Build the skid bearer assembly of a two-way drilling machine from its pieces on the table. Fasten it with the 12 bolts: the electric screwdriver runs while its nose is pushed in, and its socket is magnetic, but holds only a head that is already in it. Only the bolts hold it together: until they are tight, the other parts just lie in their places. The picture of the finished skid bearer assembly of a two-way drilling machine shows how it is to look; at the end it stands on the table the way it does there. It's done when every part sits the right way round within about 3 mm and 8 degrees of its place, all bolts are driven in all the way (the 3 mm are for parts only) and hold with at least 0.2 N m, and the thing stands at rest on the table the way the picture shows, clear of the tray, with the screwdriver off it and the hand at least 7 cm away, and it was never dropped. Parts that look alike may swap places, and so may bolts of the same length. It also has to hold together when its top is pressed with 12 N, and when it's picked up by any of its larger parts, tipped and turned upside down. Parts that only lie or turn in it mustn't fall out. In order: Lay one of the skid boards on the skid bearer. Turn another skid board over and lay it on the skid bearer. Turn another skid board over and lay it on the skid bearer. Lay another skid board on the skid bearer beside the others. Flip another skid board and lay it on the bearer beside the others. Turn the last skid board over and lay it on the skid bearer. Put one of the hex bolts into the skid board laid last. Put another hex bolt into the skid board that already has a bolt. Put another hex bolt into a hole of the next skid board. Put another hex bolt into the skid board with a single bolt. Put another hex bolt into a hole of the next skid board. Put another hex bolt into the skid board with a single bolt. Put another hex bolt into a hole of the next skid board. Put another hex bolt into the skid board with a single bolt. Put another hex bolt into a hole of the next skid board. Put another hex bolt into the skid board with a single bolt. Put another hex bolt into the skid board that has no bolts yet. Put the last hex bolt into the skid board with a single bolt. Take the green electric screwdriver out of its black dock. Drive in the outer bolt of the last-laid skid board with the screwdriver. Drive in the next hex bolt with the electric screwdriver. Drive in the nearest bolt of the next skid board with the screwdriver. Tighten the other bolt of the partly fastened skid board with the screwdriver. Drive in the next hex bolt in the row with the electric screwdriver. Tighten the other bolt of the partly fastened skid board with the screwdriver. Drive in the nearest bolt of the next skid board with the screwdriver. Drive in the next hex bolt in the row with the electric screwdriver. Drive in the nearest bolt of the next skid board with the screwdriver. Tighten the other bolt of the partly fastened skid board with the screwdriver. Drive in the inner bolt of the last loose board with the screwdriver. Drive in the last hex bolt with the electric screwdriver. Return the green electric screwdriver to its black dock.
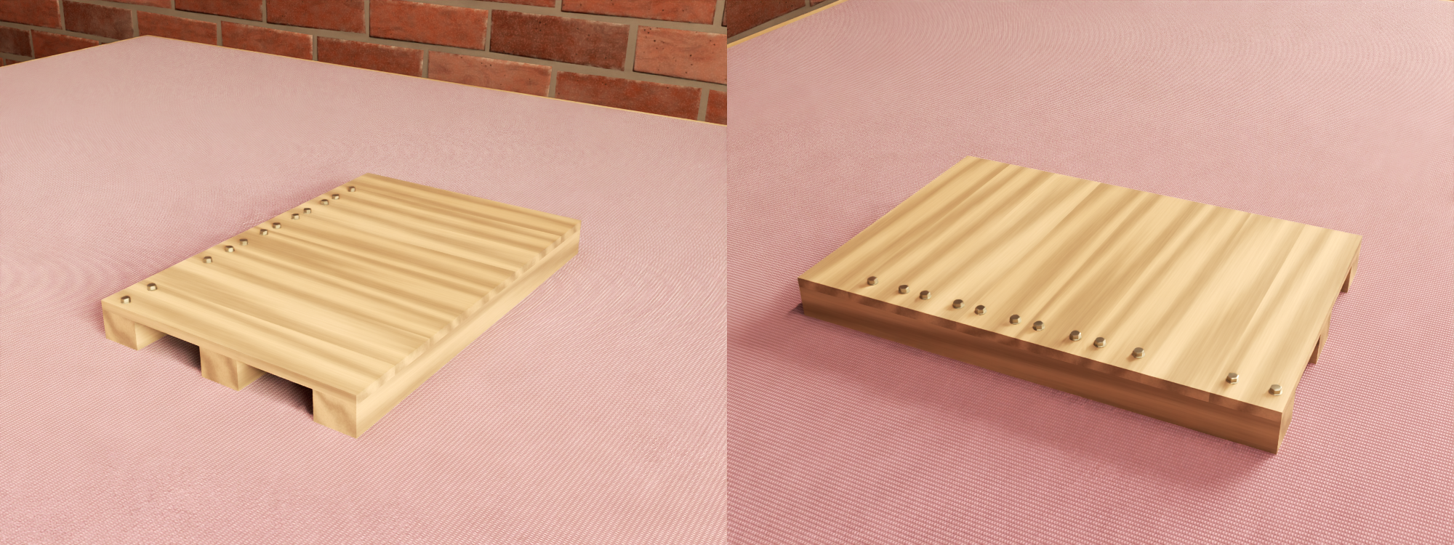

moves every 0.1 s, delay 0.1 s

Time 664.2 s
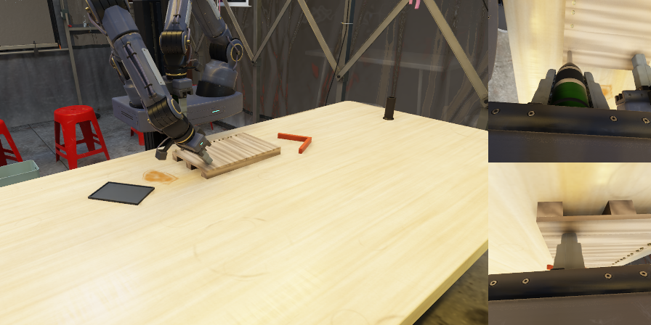C523 R469612509544579544429500571000e409499507 L443585537500600500563500423038e447477598

L498489499
L495489496
L492493494
L492497493
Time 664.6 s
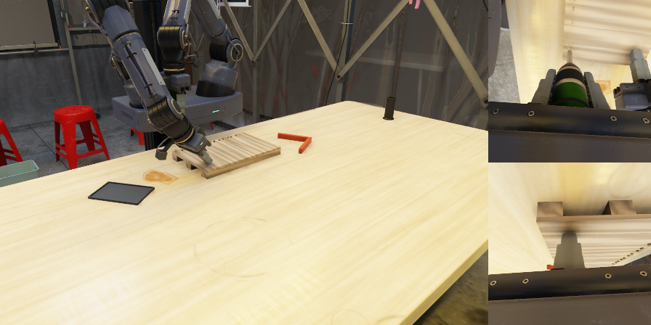C523 R469612509544579543429500571000e409499507 L442581536500600499563500423038e447476599

L492500494
L495501497500500500500
hold
L499500501
